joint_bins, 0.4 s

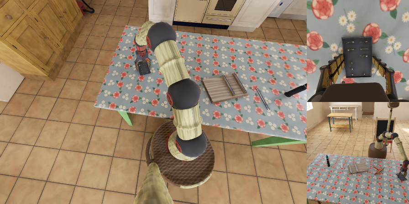R joints -2 44 19 70 0 47 5, 742 31 776, 1 0 -100, -3 -100 0, 96. Torso joints 155. Base. Camera 37 173 1622, 38 -13 -92, -31 -95 0

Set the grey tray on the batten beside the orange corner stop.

128 127 128 129 128 129 128 166 128 128 128 128
